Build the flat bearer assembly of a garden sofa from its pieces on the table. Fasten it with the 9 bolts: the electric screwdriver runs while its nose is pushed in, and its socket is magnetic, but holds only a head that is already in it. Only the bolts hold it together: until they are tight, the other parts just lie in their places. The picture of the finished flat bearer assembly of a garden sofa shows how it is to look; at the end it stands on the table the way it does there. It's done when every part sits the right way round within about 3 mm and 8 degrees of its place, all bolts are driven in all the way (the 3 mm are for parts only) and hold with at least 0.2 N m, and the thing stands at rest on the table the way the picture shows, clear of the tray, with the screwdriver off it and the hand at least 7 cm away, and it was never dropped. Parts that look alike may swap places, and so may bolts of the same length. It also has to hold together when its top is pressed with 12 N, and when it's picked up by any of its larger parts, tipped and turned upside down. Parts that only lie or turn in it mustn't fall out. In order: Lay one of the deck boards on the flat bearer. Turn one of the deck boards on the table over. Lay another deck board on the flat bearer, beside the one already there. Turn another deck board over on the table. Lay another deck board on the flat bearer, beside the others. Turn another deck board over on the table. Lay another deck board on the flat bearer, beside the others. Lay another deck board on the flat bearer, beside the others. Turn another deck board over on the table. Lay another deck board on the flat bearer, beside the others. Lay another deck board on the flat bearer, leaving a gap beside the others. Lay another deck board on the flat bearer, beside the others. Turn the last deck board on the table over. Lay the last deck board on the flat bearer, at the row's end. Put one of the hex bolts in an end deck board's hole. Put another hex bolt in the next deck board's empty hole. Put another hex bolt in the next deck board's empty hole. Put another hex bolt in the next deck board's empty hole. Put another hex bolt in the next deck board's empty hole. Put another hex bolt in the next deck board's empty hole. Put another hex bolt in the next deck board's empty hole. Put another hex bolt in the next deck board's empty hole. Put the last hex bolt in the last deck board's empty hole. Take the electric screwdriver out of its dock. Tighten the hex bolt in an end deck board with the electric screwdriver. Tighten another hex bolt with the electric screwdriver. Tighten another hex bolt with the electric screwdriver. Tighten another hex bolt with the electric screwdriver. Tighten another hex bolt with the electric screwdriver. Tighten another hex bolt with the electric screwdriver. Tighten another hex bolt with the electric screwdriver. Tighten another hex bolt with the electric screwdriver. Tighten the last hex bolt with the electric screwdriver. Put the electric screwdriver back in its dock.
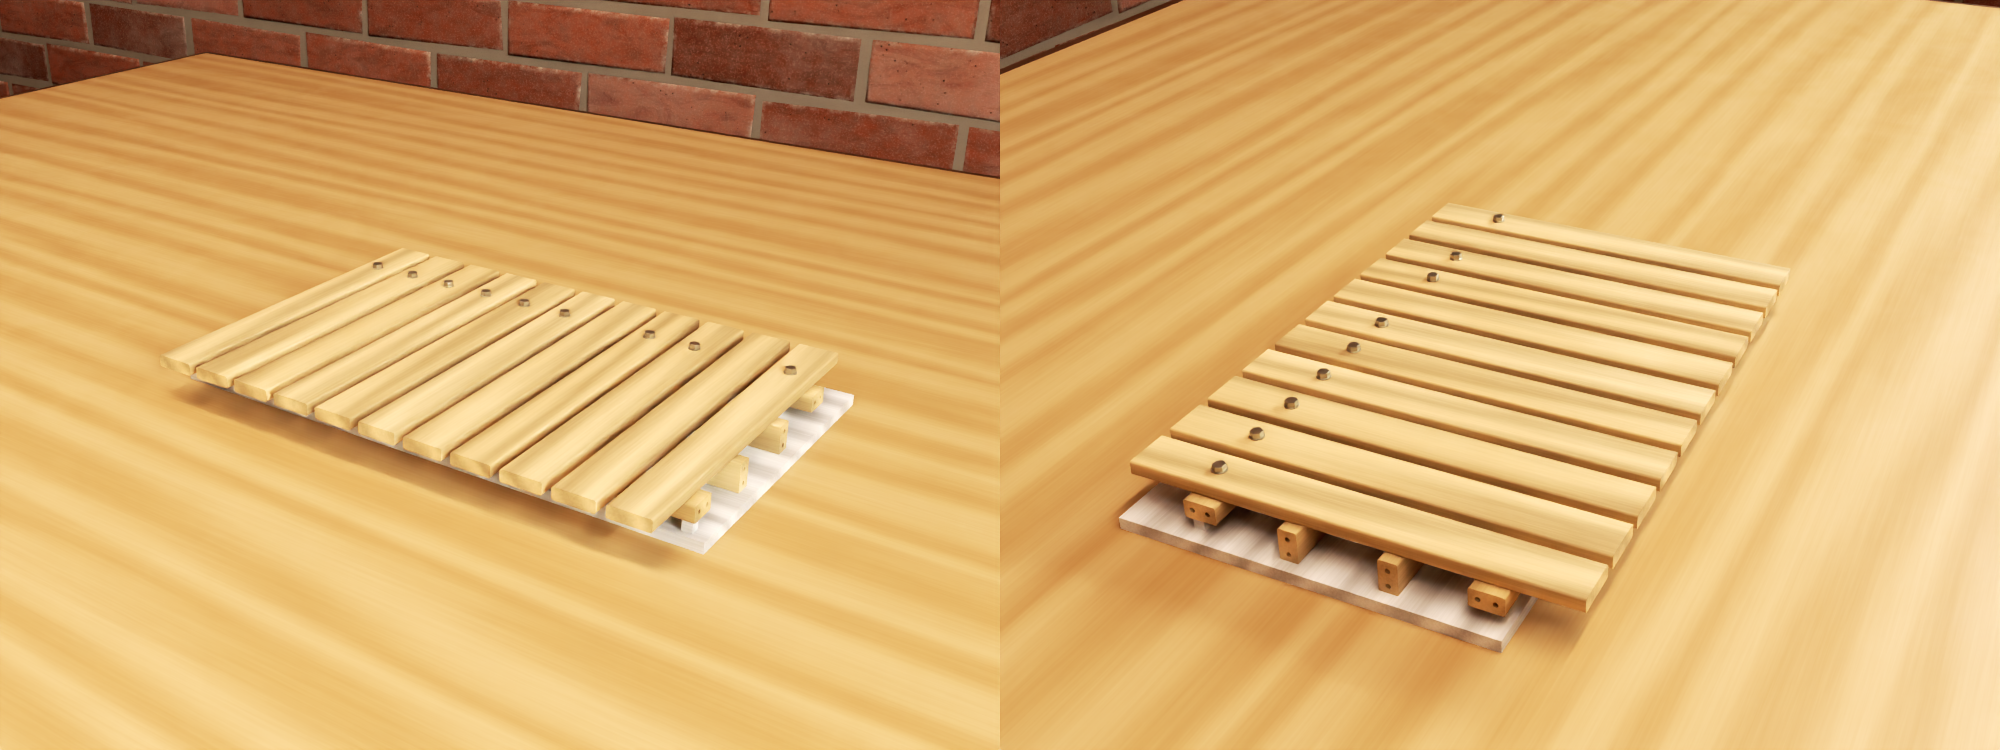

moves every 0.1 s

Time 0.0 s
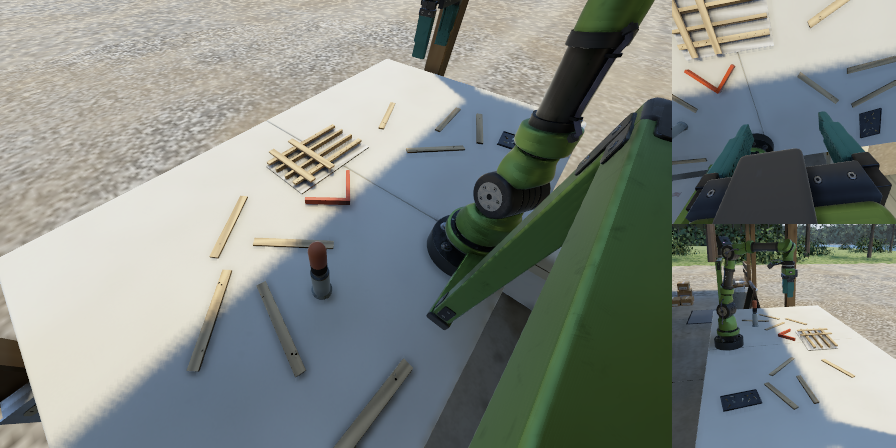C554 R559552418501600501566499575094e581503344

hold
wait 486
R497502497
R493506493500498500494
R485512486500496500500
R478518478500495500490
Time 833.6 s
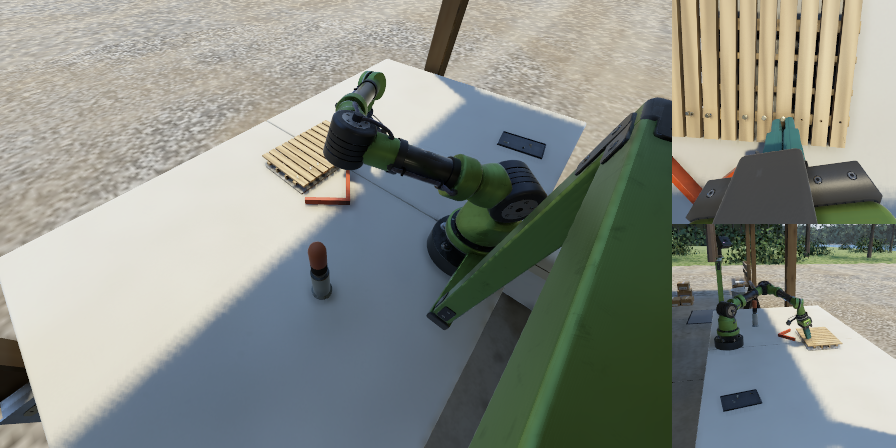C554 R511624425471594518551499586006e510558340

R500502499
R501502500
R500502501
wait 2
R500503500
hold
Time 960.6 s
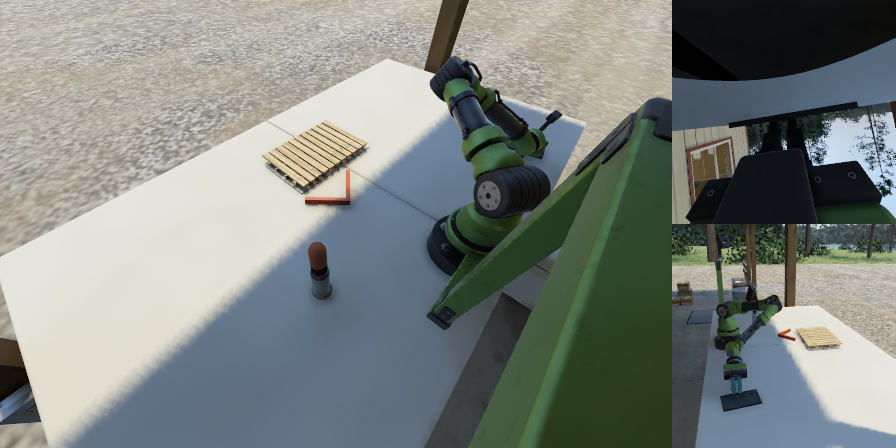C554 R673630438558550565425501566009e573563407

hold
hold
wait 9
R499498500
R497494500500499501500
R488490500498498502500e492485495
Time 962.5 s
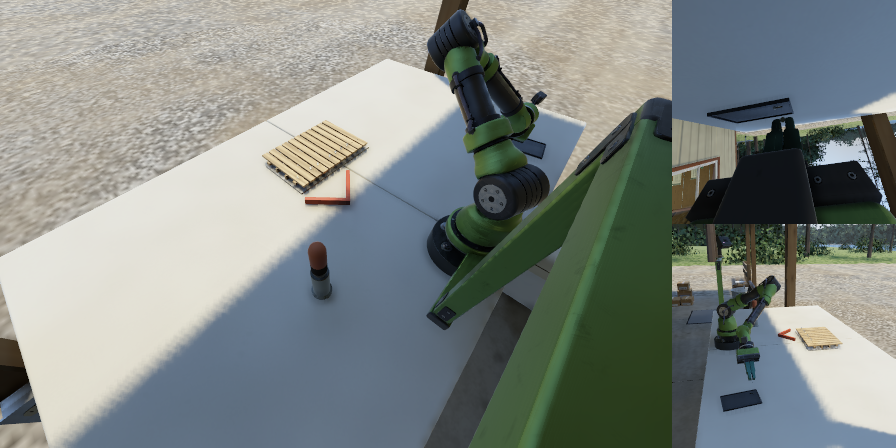C554 R649621439545566560419501559006e562541396

R444495502488494509500
R444497502488494509500
R449499502488495508500
R458498502490496506500
R465496502492496505500
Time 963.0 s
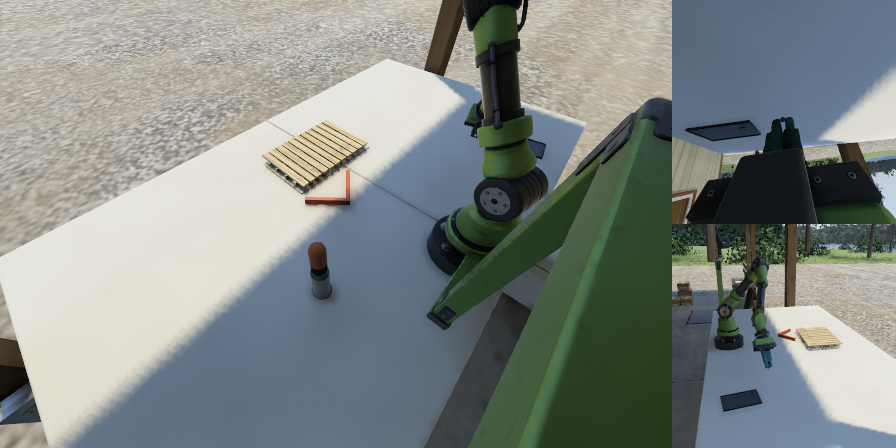C554 R625620440531581549415501552006e562520377

R464496502493496505500e490494486
R456496502490496506500
R448497500487495507500
R445497498486495507500
R445498498487495507500
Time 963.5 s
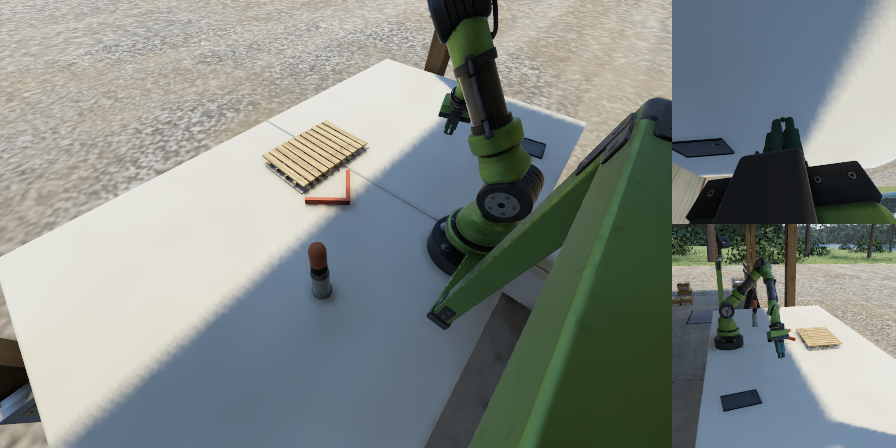C554 R598617440517593533410501543006e549522370

R444498500487495506500
R443498502486495506500
R444498501486495506500
R446499500486495506500
R445500499486494506500
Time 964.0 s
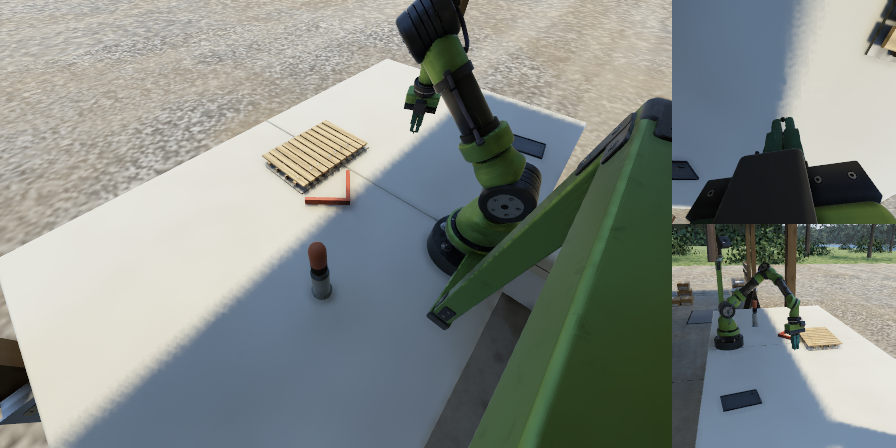C554 R568616440505599509406502535006e539528368

R444500499486494506500
R444499499486495506500
R444499498486495505500
R444501498486495505500
R444503498486495505500
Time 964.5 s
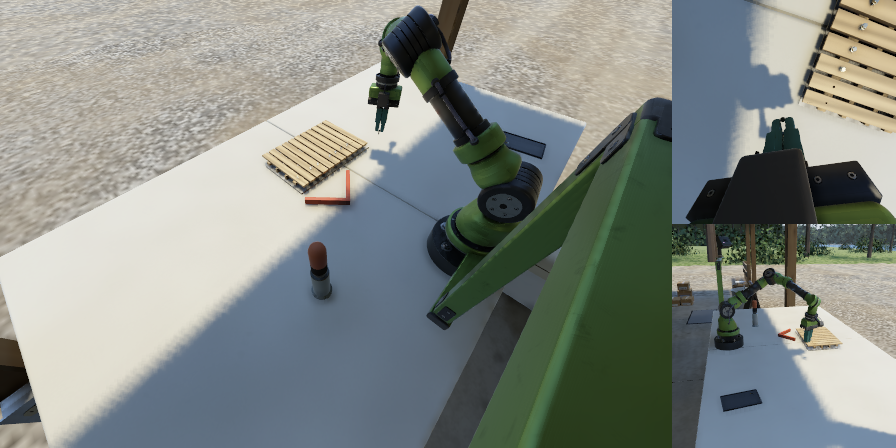C554 R538616439497599483403502525006e536535374

R446505499487495504500
R452507499488495503500
R464509500491496503500
R477509500494498502500
R489508501
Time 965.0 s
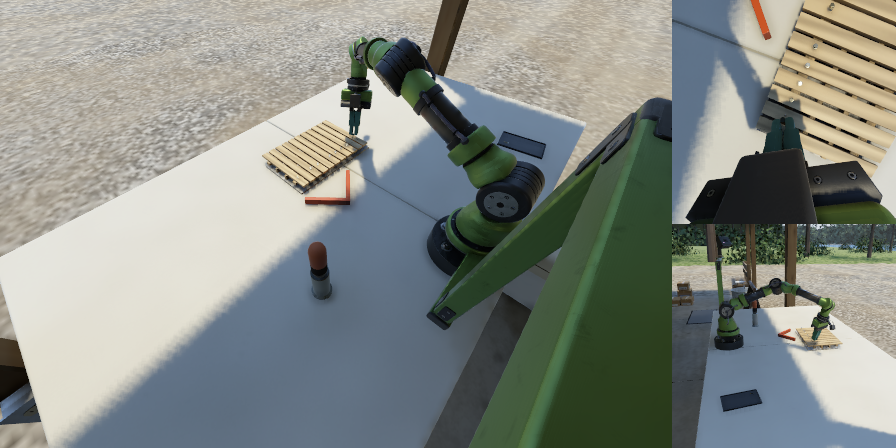C554 R519621439495594466402502518006e535548383

R497506501499500501500
hold
hold
hold
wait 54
R500502499
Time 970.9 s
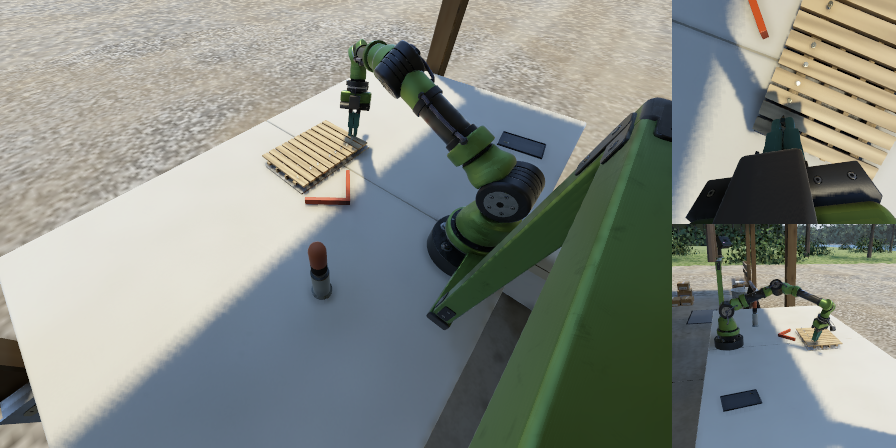C554 R519622439494594466402501519006e536550384

R501505499
R501506499
R500506500
R500505500
R500503500
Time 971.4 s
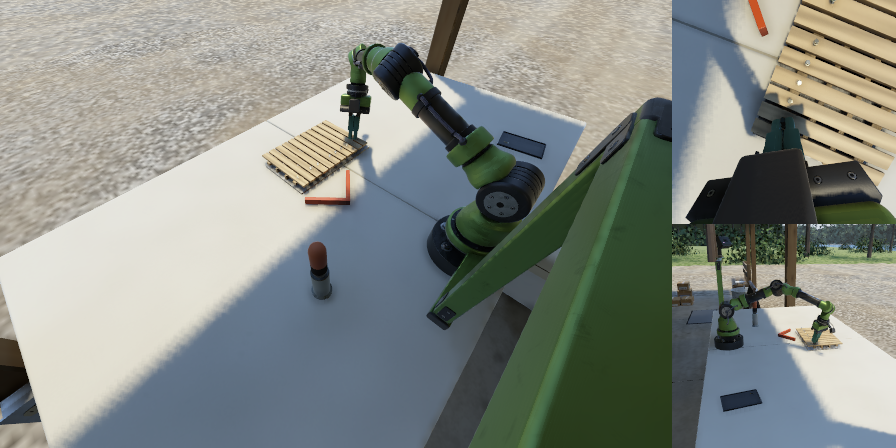C554 R519624439494594466402501519006e535551384

hold
hold
R500500500
R500501499
hold
R500500500
